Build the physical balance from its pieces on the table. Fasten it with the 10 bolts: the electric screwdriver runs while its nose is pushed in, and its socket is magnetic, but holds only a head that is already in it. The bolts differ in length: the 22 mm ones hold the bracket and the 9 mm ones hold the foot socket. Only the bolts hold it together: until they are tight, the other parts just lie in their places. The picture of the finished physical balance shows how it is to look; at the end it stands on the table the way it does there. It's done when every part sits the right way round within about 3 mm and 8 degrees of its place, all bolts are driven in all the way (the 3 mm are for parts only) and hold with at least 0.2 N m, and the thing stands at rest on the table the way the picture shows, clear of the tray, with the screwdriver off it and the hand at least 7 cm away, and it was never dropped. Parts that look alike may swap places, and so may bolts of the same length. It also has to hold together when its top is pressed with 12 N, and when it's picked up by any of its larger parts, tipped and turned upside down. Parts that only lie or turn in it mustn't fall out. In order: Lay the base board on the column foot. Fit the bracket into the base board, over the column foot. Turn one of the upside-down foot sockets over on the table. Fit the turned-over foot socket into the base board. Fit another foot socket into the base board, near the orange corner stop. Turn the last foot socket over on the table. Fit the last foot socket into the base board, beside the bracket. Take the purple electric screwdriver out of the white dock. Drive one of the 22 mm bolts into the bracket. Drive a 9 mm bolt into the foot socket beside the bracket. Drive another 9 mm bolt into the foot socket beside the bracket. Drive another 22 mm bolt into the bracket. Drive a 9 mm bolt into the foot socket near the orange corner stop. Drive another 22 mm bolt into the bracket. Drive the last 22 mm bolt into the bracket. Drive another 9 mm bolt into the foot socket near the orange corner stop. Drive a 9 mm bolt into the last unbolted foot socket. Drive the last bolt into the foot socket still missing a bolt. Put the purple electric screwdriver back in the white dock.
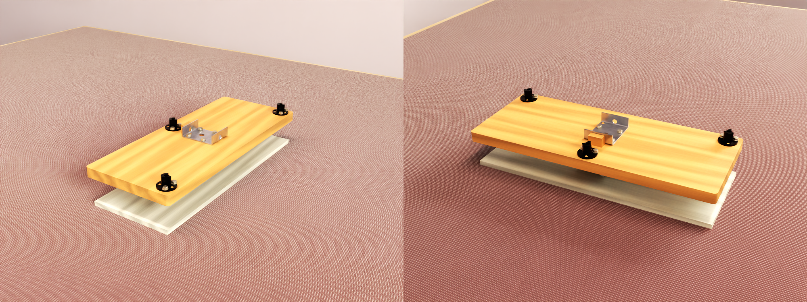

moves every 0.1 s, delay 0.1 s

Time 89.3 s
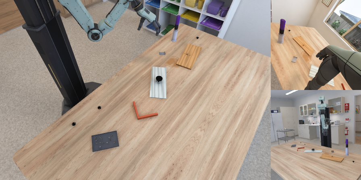C551 R523668523499600501596501472115t519487648i527625649m505626650r484626645e429666512

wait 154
R500500501 B500500504
R500500505500499500500 B500500510
R499500511500498500500 B500500519
R498500516500497500500 B500500527
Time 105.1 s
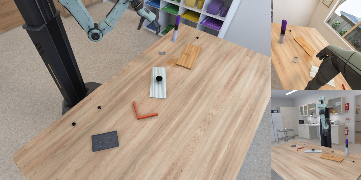C551 R522668527499600501597501475115t519487648i527625649m505626650r484626645e429666514

R497500518500497500500 B500500534
R497500517500497500500 B500500540
R496500515500497500500 B500500546
R496500514500497500500 B500500552
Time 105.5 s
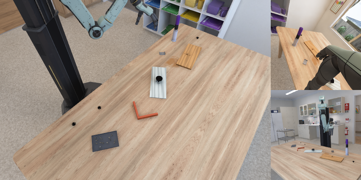C551 R517668551499600500600501491115t519487648i527625649m505626650r484626645e427666523

R496500513500497500500 B500500557
R496500512500497500500 B500500561
R495499510 B500500563
R496499507500499500500 B500500565
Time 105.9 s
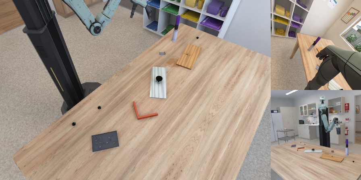C551 R505668581499600500599501513115t519487648i527625649m505626650r484626645e423666534

R497500504501499500500 B500500566
R498500502 B500500566
R499500501 B500500565
R500500500 B500500563
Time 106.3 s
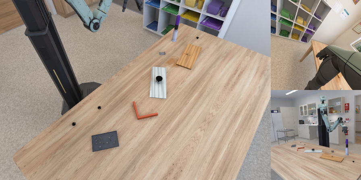C551 R486668607499600500594501534115t519487648i527625649m505626650r484626645e417666543

R502500498 B500500560
R504500496500501500500 B500500556
R506500494 B500500551
R507500493500502500500 B500500545
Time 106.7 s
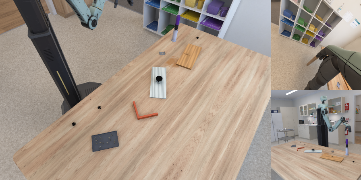C551 R468668625499600500587501549115t519487648i527625649m505626650r484626645e411666550

R509500492500502500500 B500500539
R511500492500502500500 B500500533
R512500491500503500500 B500500526
R513499490500504500500 B500500518
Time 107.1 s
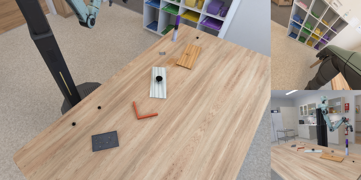C551 R459668632499600500583501556115t519487648i527625649m505626650r484626645e408666552

R514499490500503500500 B500500509
R515500489500503500500 B501500503
R513500490500503500500 B506500500
R509500493500503500500 B513500499
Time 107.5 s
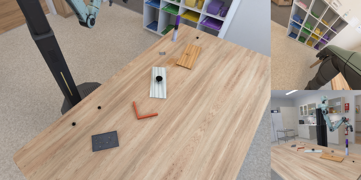C551 R462668630499600500584501554115t519487648i527625649m505626650r484626645e410666552

R507501497 B520500499
B526500500
B532500500
R500500501 B538500500
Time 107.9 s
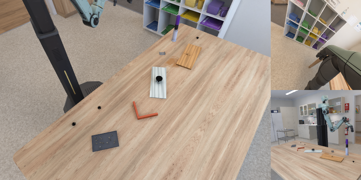C551 R472668633499600500585501553115t519487648i527625649m505626650r484626645e420666558

B544500500
B549500500
B553500500
B556500500
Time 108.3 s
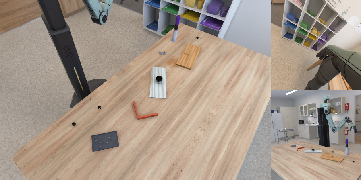C551 R489668644499600500585501552115t519487648i527625649m505626650r484626645e438666569

B559500500
B562500500
B563500500
B563500500
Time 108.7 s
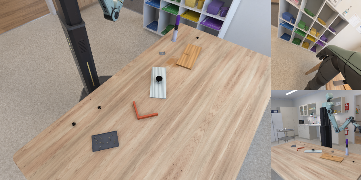C551 R512668658499600500585501553115t519487648i527625649m505626650r484626645e461666583

B563500500
B562500501
B560500501
B558500500
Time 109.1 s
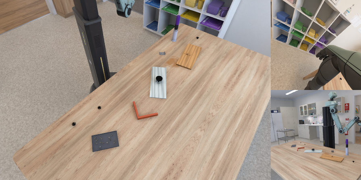C551 R536668672499600500585501553115t519487648i527625649m505626650r484626645e484666597

B555500500
B551500500
B545500500
B541500500
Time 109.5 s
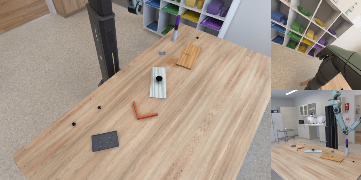C551 R556668685499600500585501553115t519487648i527625649m505626650r484626645e503666609

B535500500
B529500500
B523500500
B516500500
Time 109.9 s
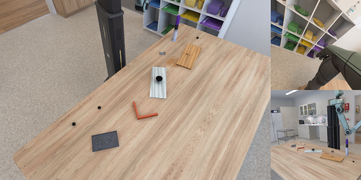C551 R569668693499600500585501553115t519487648i527625649m505626650r484626645e515666616

B509500500
hold
R500499498 B500500496
R503499496500501500500 B499500490
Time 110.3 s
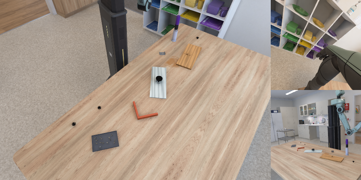C551 R571668694499600500585501553115t519487648i527625649m505626650r484626645e517666617

R508500494500502500500 B500500483
R511500492500502500500 B500500477
R511500491500502500500 B500500472
R509500491500503500500 B500500467
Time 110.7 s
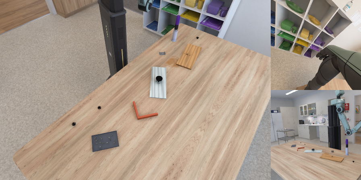C551 R581668686499600500589501545115t519487648i527625649m505626650r484626645e521666614

R508500491500503500500 B500500462
R508500491500502500500 B500500457
R508500491500502500500 B500500453
R508500491500502500500 B500500449
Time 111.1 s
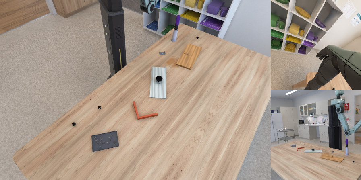C551 R598668669499600500595501531115t519487648i527625649m505626650r484626645e526666607

R506500492500502499500 B500500445
R505499492500502499500 B500500442
R504499492500502500500 B500500438
R504500493500502500500 B500500436
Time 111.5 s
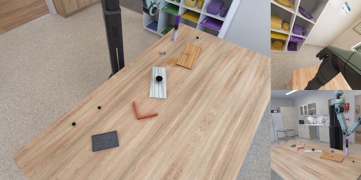C551 R614668644499600500599501511115t519487648i527625649m505626650r484626645e532667598

R503500494 B500500434
R502500495500501500500 B500500433
R501500496 B500500432
R500500497 B500500431
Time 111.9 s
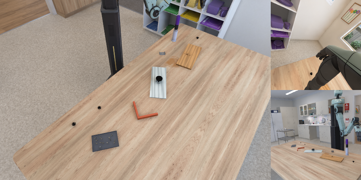C551 R626668613499600501599501488115t519487648i527625649m505626650r484626645e536667586

R500500498 B500500431
B500500432
R500500501 B500500433
R500500503 B500500435
